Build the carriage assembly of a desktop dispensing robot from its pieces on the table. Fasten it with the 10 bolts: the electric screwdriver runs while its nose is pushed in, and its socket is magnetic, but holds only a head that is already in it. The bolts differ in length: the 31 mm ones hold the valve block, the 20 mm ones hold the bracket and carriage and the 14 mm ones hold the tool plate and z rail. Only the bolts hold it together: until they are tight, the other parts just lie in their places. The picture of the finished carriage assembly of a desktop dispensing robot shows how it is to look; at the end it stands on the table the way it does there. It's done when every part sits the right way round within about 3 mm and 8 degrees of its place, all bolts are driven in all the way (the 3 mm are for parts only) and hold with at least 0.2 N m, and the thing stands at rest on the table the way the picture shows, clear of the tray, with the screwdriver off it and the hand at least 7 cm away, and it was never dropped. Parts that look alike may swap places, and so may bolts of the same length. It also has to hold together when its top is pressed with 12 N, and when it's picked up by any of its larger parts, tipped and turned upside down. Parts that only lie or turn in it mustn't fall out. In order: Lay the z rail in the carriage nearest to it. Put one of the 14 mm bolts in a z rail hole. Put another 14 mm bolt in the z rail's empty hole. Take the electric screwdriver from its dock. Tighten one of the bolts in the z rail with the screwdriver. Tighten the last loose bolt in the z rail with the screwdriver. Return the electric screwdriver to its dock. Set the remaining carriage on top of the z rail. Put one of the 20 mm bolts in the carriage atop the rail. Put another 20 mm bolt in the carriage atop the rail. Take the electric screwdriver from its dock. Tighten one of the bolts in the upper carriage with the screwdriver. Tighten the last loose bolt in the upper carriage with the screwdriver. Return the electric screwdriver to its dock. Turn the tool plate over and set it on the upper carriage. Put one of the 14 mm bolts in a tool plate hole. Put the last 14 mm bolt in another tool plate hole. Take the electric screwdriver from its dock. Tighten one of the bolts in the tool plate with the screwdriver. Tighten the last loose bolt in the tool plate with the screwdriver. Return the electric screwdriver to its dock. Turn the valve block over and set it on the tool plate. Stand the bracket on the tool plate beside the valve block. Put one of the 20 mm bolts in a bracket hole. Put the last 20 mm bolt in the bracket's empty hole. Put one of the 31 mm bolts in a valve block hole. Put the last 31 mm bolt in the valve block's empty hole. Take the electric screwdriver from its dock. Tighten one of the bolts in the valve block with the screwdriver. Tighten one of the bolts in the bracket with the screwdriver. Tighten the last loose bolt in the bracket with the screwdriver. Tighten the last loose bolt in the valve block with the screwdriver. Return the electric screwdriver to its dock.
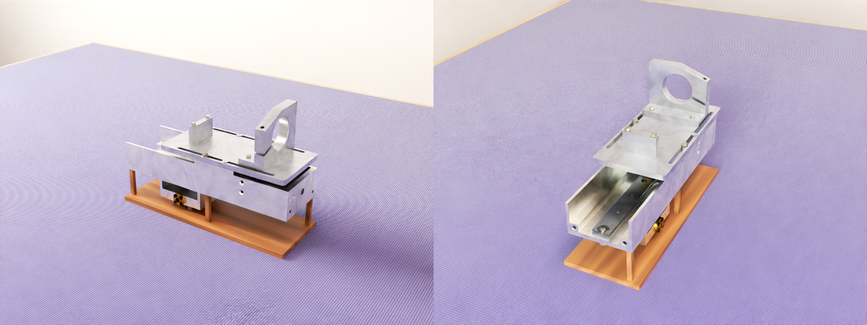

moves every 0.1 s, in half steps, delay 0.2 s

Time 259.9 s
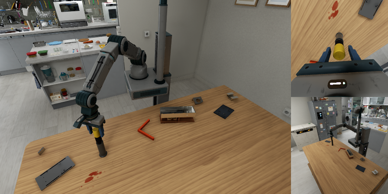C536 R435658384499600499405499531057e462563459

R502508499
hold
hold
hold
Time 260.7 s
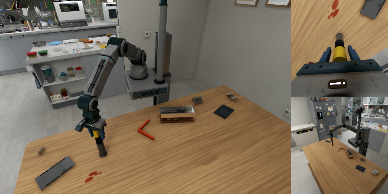C536 R435662384499600499405499531055e462564458

hold
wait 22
R500496500
R501484502
R501466502
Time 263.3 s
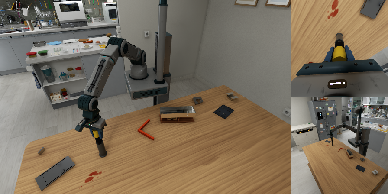C536 R435662384499600500405499531034e462564458

R499438502
R499420502e511468518
R501404502
R502398501
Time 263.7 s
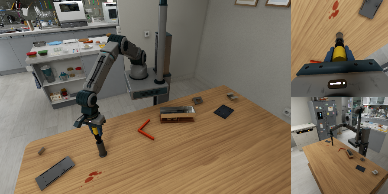C536 R435654384499600499405500531034e462561459

R501394502
R509404512500496500500
R540430535500490500500
R572460559500484500500
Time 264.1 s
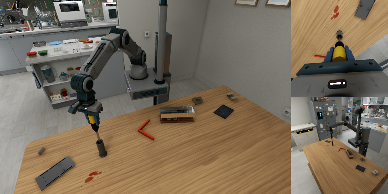C536 R435634384499600499405499530034e464554464

R589484569500480500500
R590496571502478499500
R587502568501476498500
R584504564499474498500
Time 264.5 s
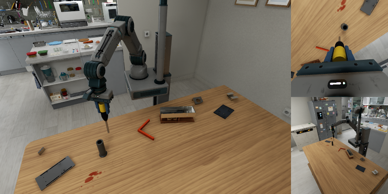C536 R450627396499600499402499519034e470541474

R582502567500474500500
R584502566500472500500
R584502566500472500500e532466549
R584504566502470499500
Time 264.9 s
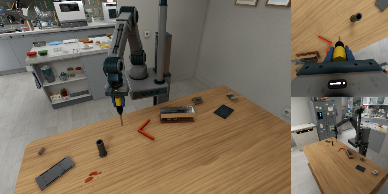C536 R467628409500600499400500501034e477531486

R586504564502470499500
R588506563500470500500
R589506563499470498500
R589506563500472500500
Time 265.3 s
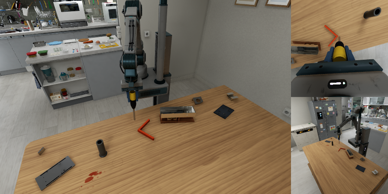C536 R484630422500600499402500480034e483525496

R586504564500472500500
R586506564500472500500
R582508567500474500500
R580512567500476500500
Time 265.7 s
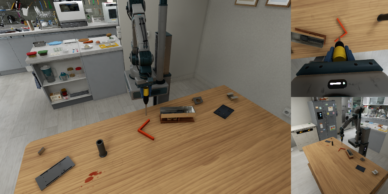C536 R500631433500600498407499463034e487521504

R582516567502476499500
R581518563501478498500
R571522557499482498500
R554526548500488500500
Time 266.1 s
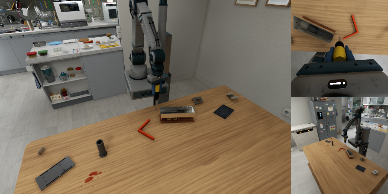C536 R519634449500600499417499445034e490520510

R531528531500492500500
R514524513
R503514503
hold
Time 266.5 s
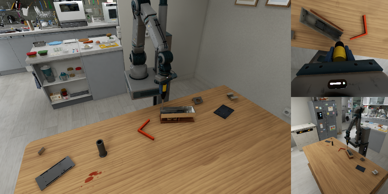C536 R529640457501600498421499438034e494520510

hold
hold
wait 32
R497504503
R493518506
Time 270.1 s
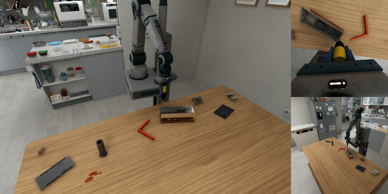C536 R529641457501600498421500438034e494520509

R491528506
R495532503
R499524502
R501516502
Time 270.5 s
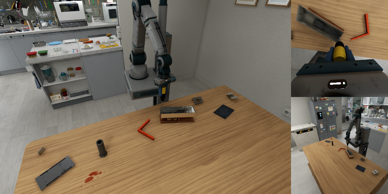C536 R528646458501600498421500438034e494521507

R501508502
R500508500
R500508500
hold
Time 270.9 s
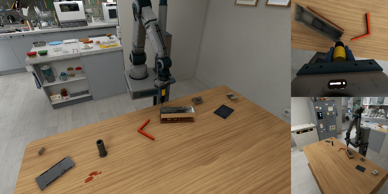C536 R528649458501600498421500438034e495522505

hold
hold
R498506501
hold
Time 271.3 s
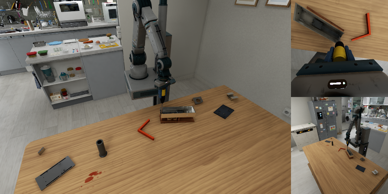C536 R528649458501600498421500438034e495522504

hold
R501506502
hold
hold
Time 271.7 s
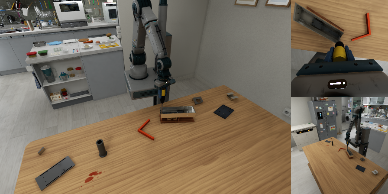C536 R528649458501600498421500438034e495522504

hold
R499506502
hold
hold
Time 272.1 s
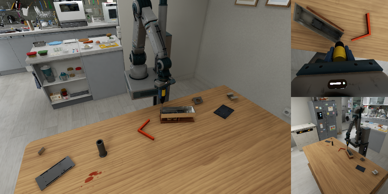C536 R528649458501600498421500438034e496522504

hold
R501506502
hold
hold
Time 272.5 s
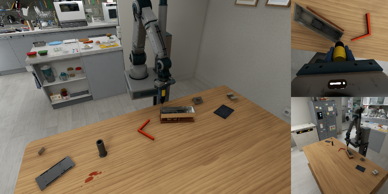C536 R528650458501600498421500438034e496522504

R498506501
hold
R499506502
hold
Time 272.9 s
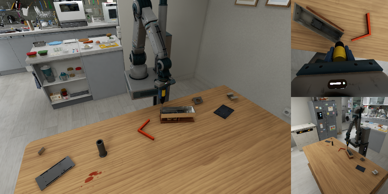C536 R528650458501600498421500438034e496522504

R499506502
hold
hold
R501508502
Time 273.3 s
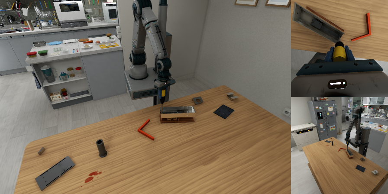C536 R528650458501600498421500438034e496522503

hold
hold
hold
hold
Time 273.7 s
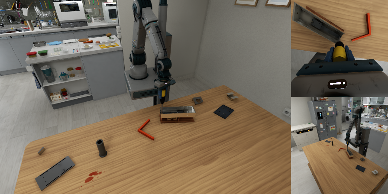C536 R528650458501600498421499438034e496523503

hold
hold
hold
R499508502
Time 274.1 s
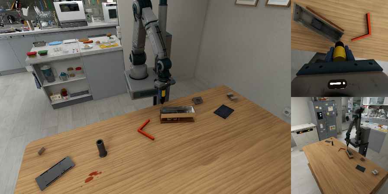C536 R528650458501600498421500438034e496523503

hold
hold
hold
hold
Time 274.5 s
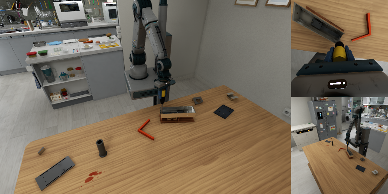C536 R528651458501600498421500438034e496523503

hold
hold
hold
hold
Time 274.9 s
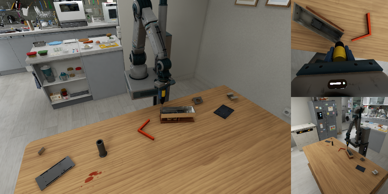C536 R528651458501600498421500438034e496523503

R499508502
hold
hold
hold
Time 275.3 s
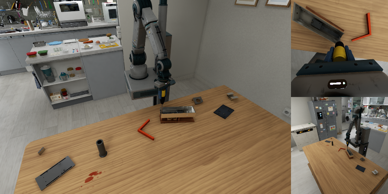C536 R528651458501600498421500438034e496523503

hold
hold
hold
hold
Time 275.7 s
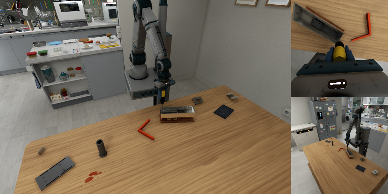C536 R528651458501600498421500438034e496523503

R499508502
hold
hold
hold
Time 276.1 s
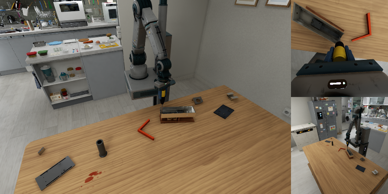C536 R528651458501600498421500438034e496523503

hold
Re451512464
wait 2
R498506501
hold
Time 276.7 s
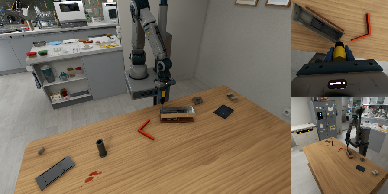C536 R528651458501600497421499438034e491523500

hold
hold
R499500502
R499488504
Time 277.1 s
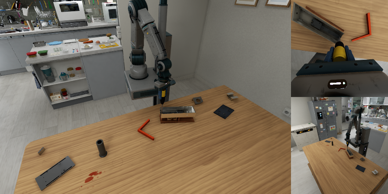C536 R528651458501600498421500438034e490524499

R505472505
R516456504
R536444505
R565450503
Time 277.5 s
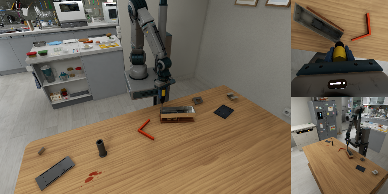C536 R528649458501600498421500439034e489523501

R588462505
R599476506
R599482506
R599486506
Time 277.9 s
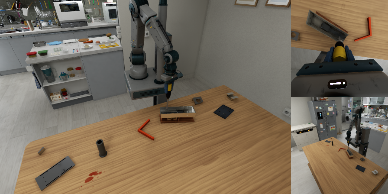C536 R540639459501600498421500438034e492522504

R597492507
R586506506
R563518504
R534524503
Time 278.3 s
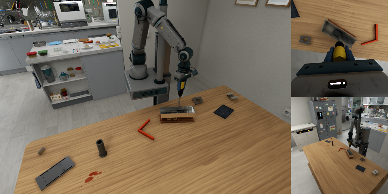C536 R558636460501600499421500438034e500525498

R511520503
R501510502
hold
hold
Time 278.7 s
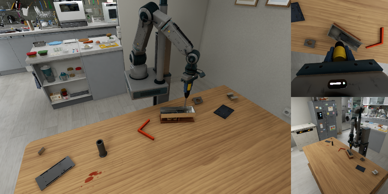C536 R569641461501600499421500438034e506529493

R500498500
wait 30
R499510498
R498524494
R499532496
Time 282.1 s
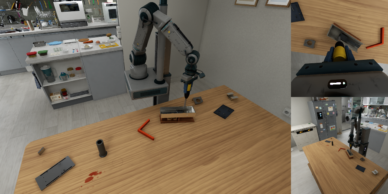C536 R569641460501600499421500438034e506529493

R499530498
R501524502
R500514500
R500510500
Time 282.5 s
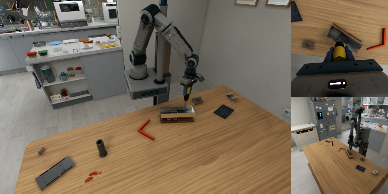C536 R569647460501600499421500438034e508532490

R500510500
hold
hold
hold
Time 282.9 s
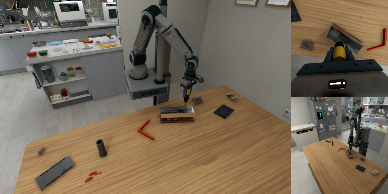C536 R569649459501600498421499438034e509532489

hold
R499508502
hold
hold
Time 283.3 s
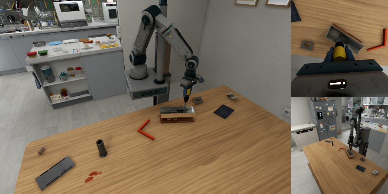C536 R569649459500600498421499438034e509533489

hold
R500506500
R501508502
hold
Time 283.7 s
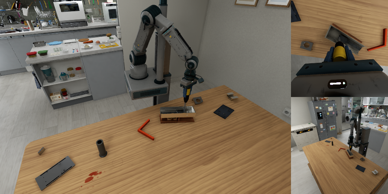C536 R569649460501600498421499438034e509532489

hold
hold
hold
R498508501
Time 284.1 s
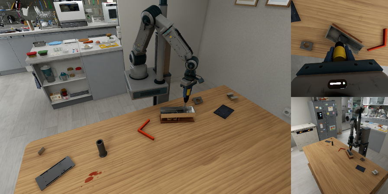C536 R569650460500600498421499438034e509533489

hold
hold
R501506502
hold
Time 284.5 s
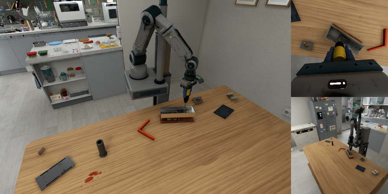C536 R569650459501600498421499438034e509533489

hold
R500508500
hold
hold
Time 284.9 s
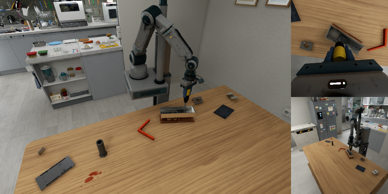C536 R569650460501600498421499438034e509533489

R499506502
hold
R499508502
hold
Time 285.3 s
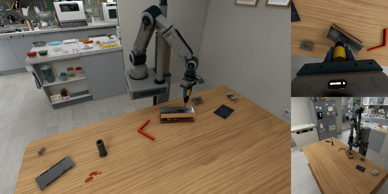C536 R569650459501600498421499438034e509533489

hold
hold
hold
hold
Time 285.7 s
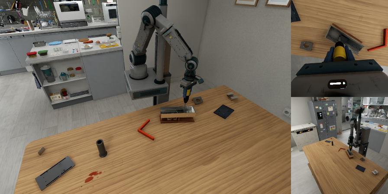C536 R569650459501600498421499438034e509533489

R501508502
hold
hold
hold
